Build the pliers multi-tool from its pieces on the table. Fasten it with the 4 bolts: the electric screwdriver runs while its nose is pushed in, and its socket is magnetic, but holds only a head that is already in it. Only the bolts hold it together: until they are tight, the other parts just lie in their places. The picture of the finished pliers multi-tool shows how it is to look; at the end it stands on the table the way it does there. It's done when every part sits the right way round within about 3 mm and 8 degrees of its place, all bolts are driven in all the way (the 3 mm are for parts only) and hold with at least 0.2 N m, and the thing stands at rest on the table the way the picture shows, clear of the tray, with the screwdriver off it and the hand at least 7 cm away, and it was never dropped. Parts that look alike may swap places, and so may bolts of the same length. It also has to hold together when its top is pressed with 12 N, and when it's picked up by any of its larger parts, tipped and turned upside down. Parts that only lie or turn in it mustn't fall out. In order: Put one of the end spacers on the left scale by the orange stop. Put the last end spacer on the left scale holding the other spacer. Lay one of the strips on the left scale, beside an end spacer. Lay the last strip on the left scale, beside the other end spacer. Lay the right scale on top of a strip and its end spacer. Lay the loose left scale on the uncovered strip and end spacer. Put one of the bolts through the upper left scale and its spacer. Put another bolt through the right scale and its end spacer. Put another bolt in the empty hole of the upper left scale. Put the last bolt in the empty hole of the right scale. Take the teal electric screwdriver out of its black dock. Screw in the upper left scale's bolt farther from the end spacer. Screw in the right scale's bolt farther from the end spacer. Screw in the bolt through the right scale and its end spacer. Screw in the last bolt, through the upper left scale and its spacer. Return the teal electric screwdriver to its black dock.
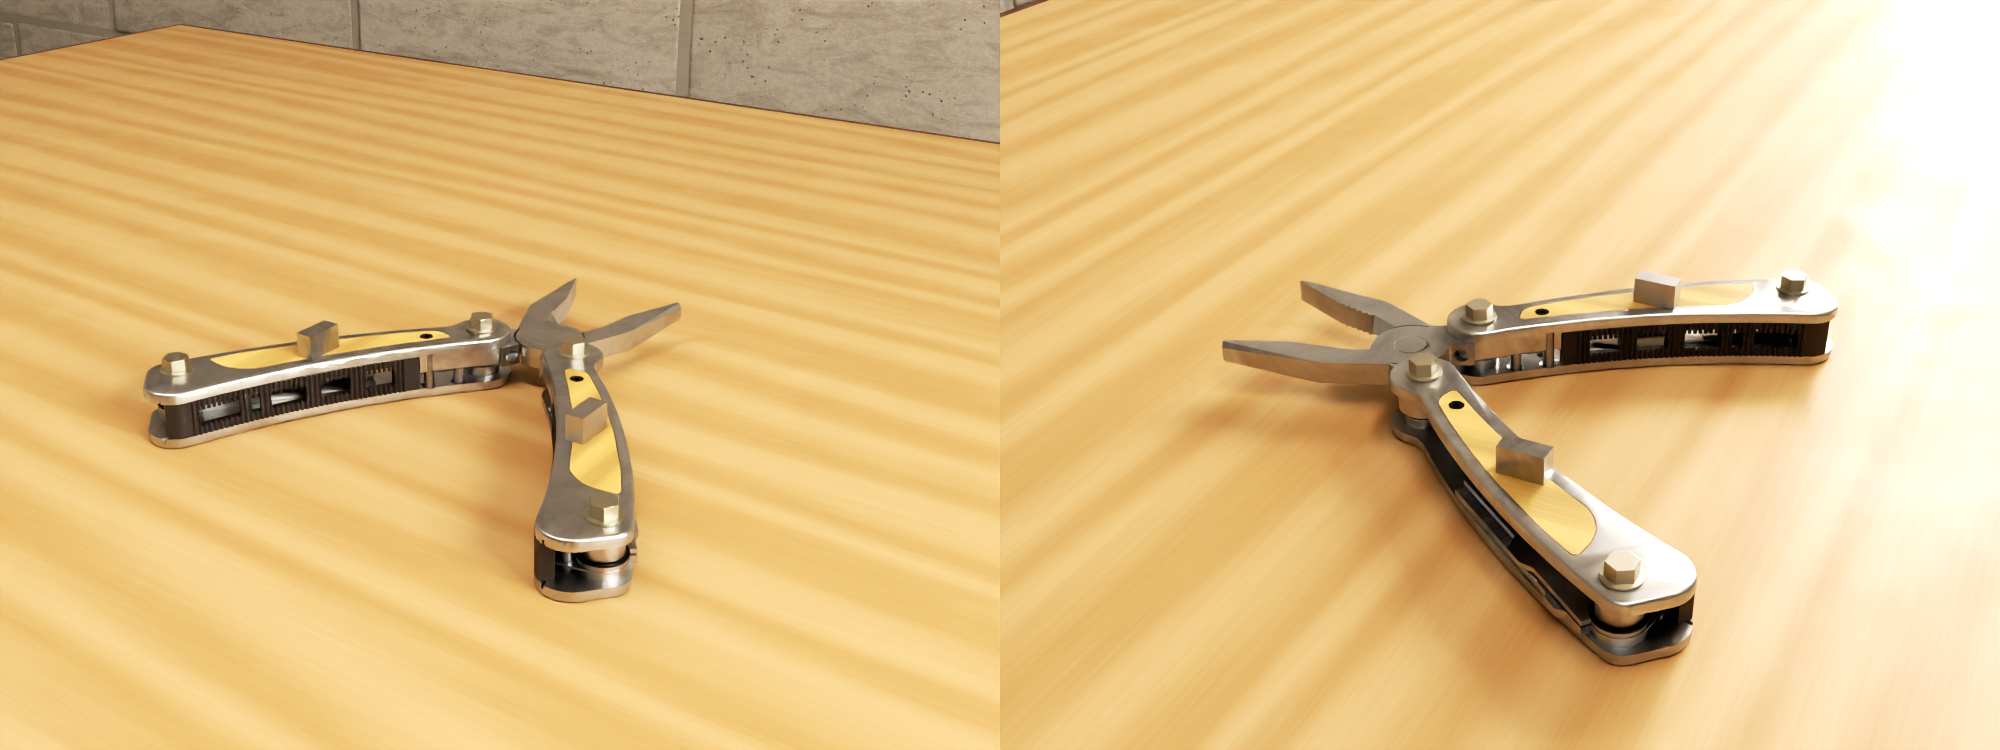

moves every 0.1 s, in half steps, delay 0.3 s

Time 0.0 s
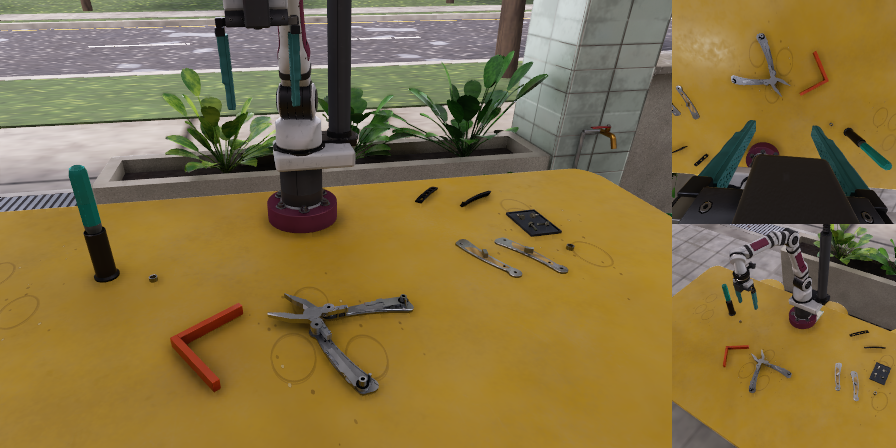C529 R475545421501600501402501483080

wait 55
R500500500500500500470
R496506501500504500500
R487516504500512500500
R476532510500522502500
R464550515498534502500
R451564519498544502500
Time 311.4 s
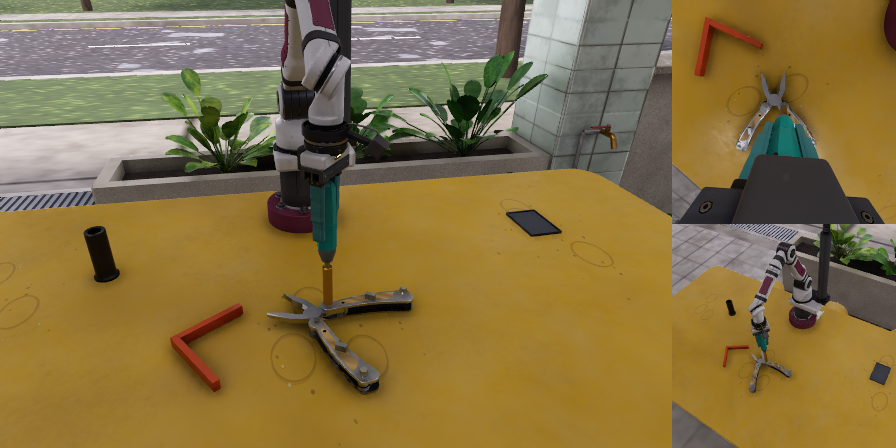C529 R495595415498600500548500588030

hold
hold
hold
hold
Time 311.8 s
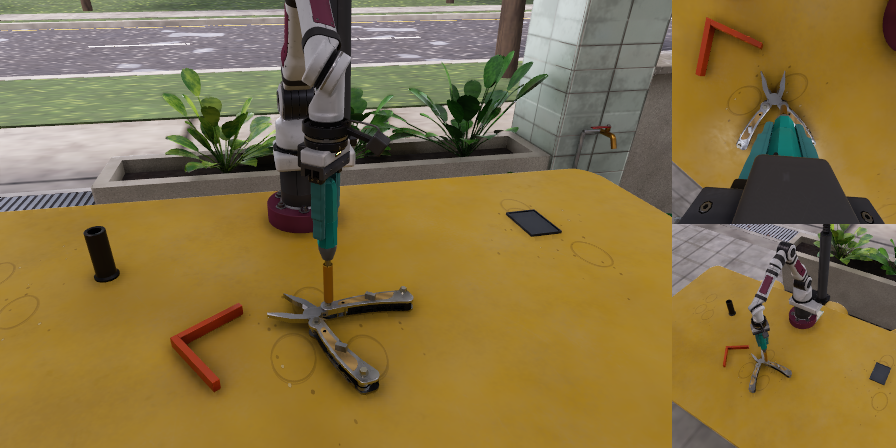C529 R495595415499600500548500588030

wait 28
R500496500
R500492502
R504486503
R511480504500502500500
R525474507500508500500
R541466510500514500500
R558464515500518500500
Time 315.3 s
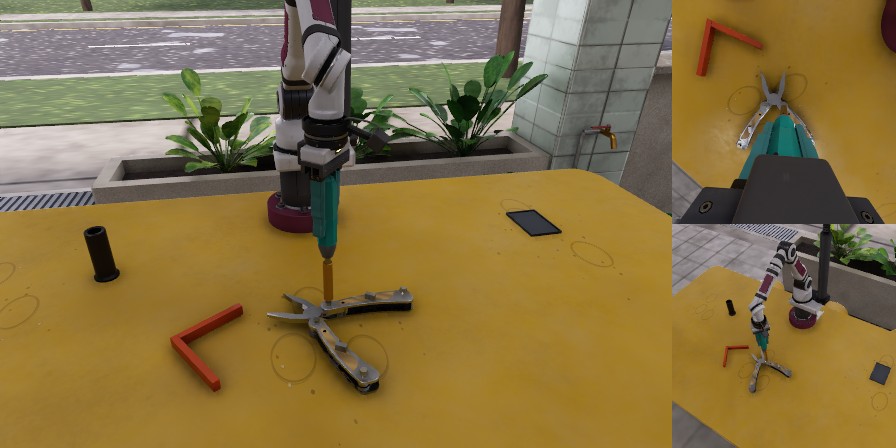C529 R496593416499600500548500588030

R576468519500522498500
R585482523502524498500
R585500523502526498500
R577514521500524498500
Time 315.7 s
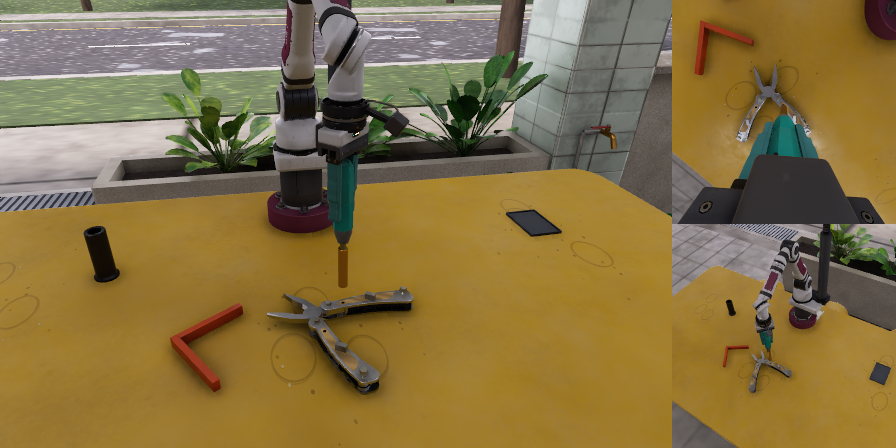C529 R506586418498600500557501582030

R566520517498520498500
R551520512500514498500
R535516509500510498500
R519510506
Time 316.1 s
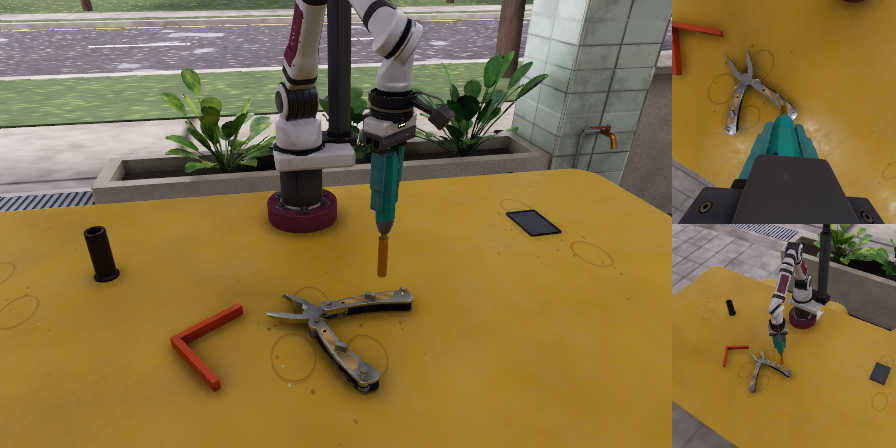C529 R522587423498600501570500571030

R508502502500502500500
R502498500
hold
hold
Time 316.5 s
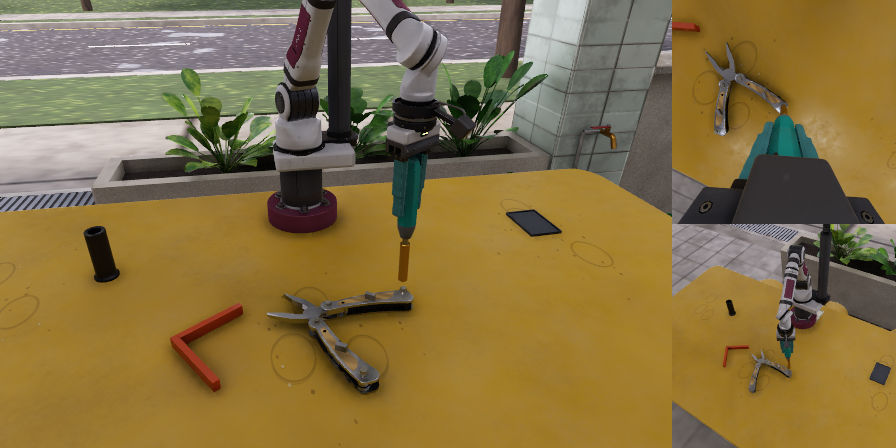C529 R529590425499600501575500567030

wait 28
R500502498
R500506498
R500508498
R500512498
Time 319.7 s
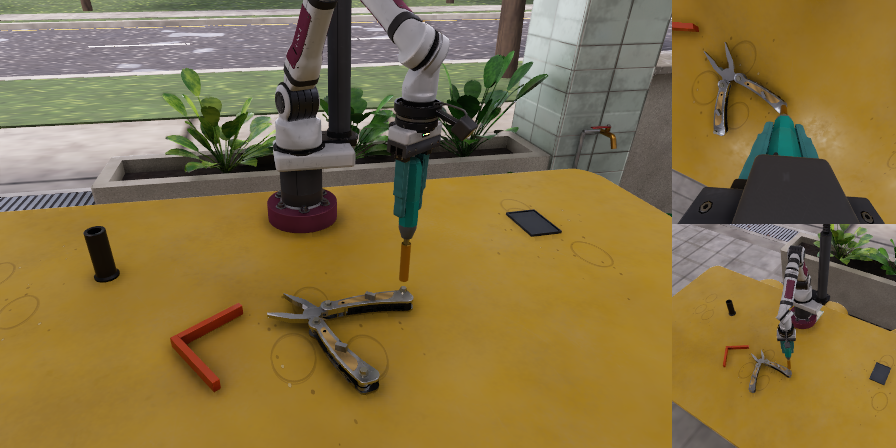C529 R529590424499600502575500566030

R500514498
R500510498
R500506500
R500504500
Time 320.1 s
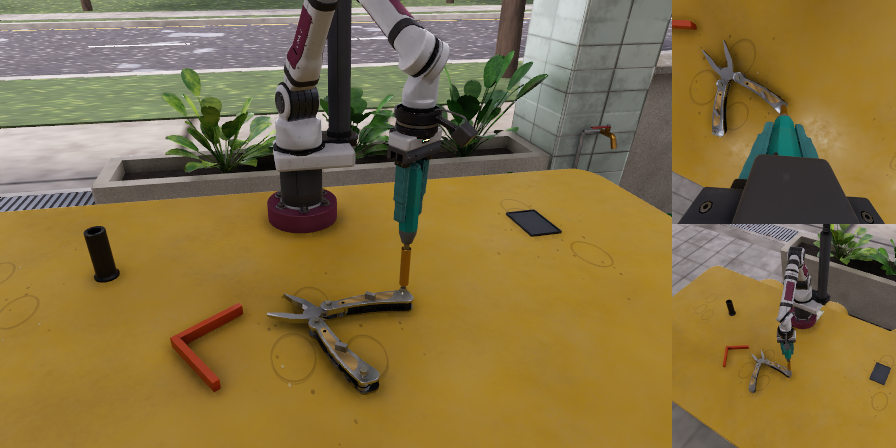C529 R529593424499600502575500566030

R500504500
hold
hold
hold
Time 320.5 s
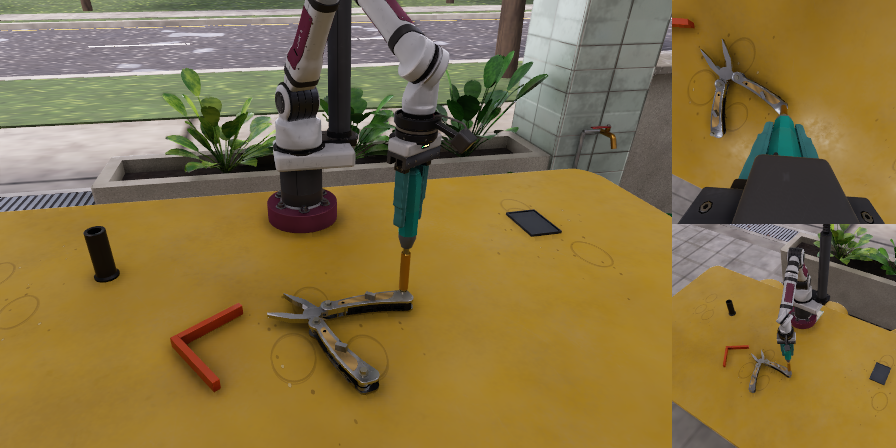C529 R529595424499600502575500566030

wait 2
R500502500
R500506500
R500506500
R500508500
R500508500
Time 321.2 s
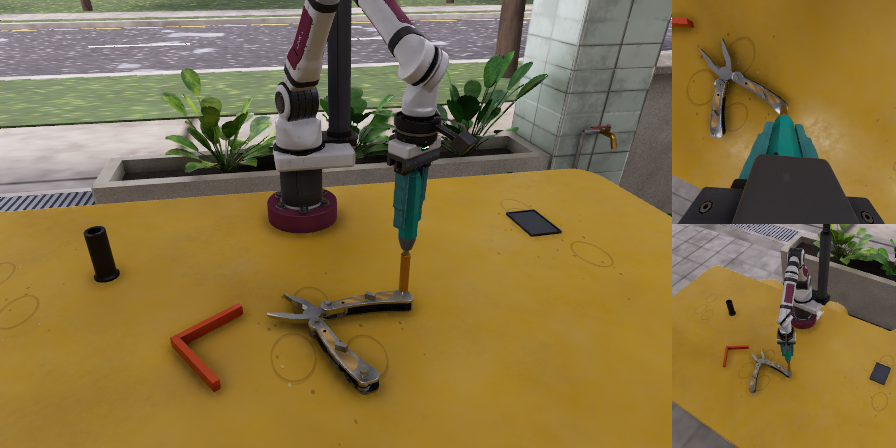C529 R529595424499600502575500566030

R500508500
hold
R500508500
hold
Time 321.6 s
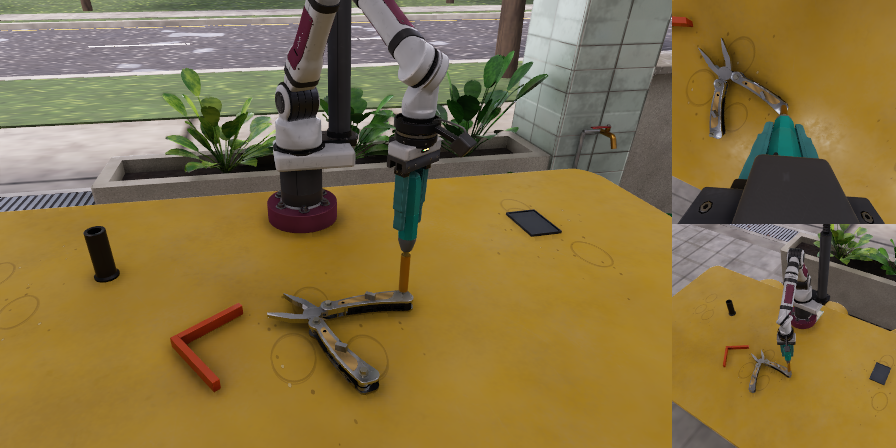C529 R529596424498600502575500566030

R500508500
R500508500
R500508502
R500508502
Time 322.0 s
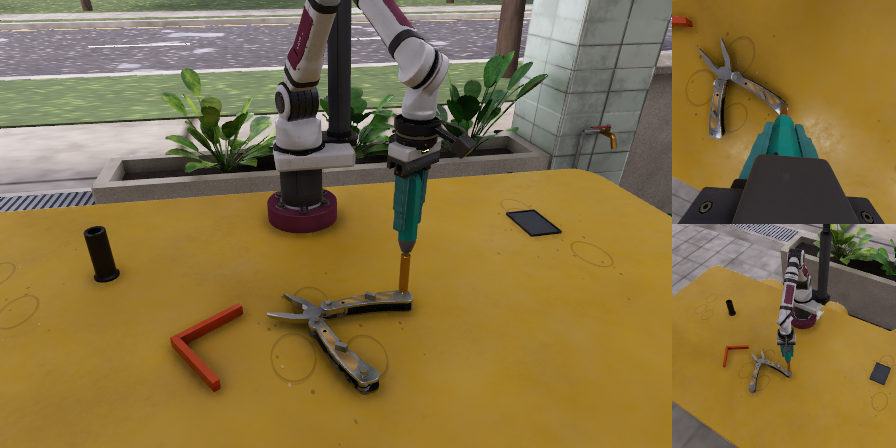C529 R529596424498600502575500566030

R500508500
R500510500
hold
hold
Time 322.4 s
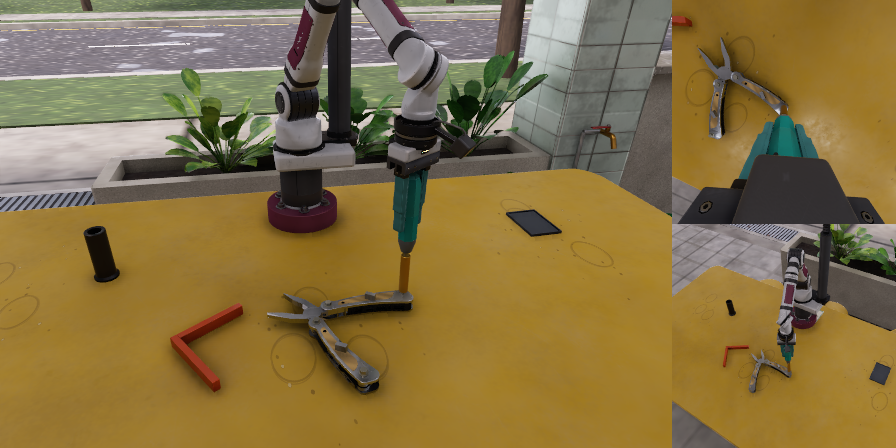C529 R529597424498600502575500566030

hold
hold
R500510500
hold
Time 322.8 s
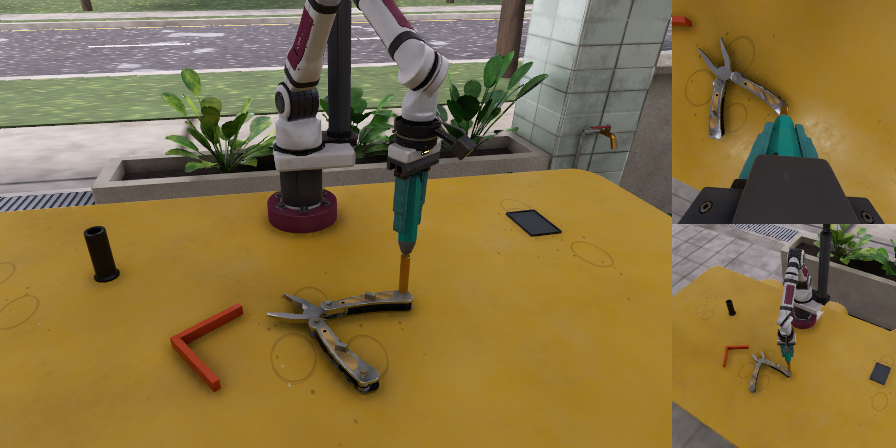C529 R529597424498600502575500566030

hold
hold
hold
hold
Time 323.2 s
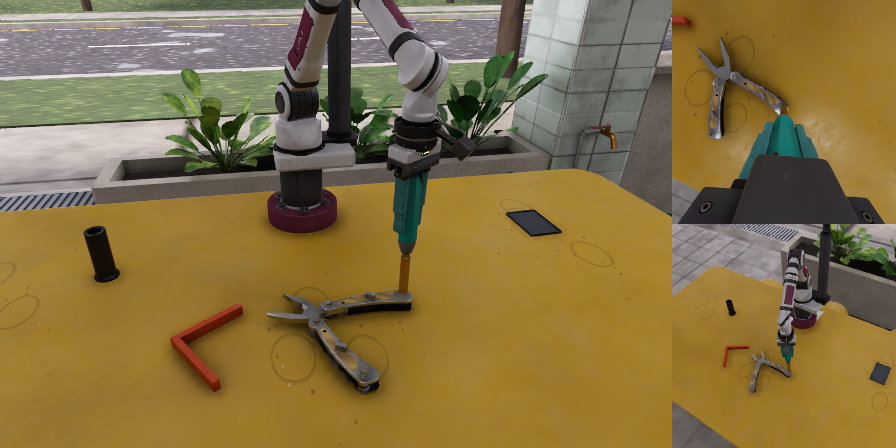C529 R529597424498600502575500566030

R500508502
R500510502
hold
hold
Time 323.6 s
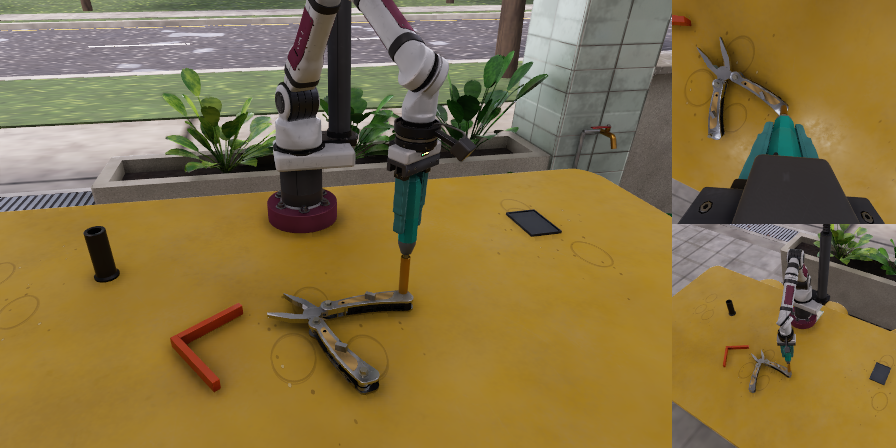C529 R529597424498600502575500566030

hold
hold
R500510500
hold
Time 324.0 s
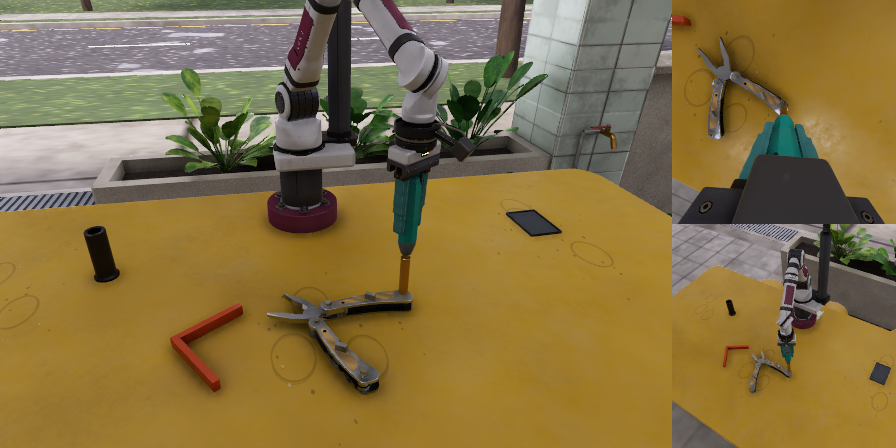C529 R529598424498600502575500566030

hold
hold
hold
R500510500
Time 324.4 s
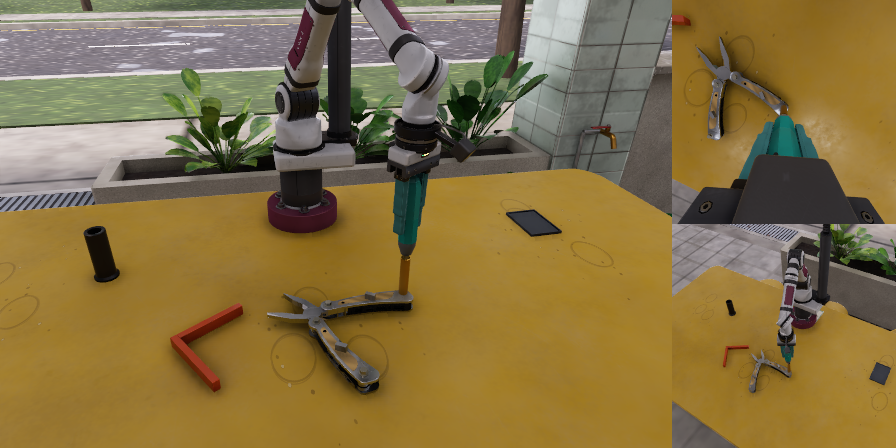C529 R529598424498600502575500566030

hold
hold
hold
hold
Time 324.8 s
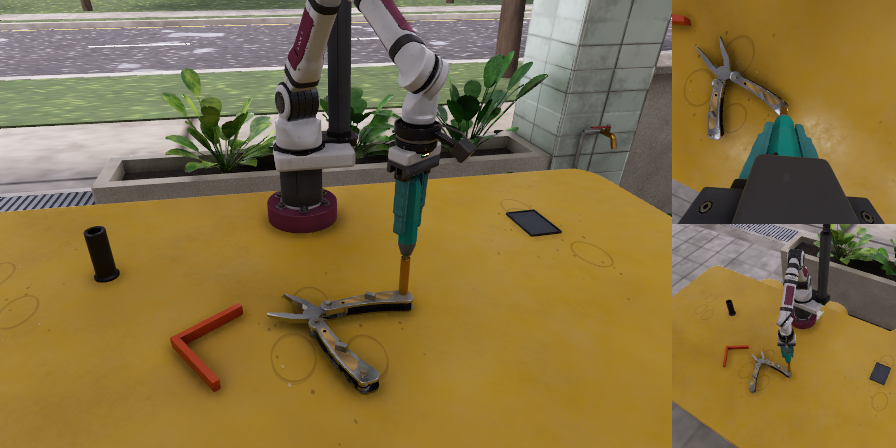C529 R529598424498600502575500567030

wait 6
R500506502
R500500502
R500492502
R500492502
R500494500
R498492498
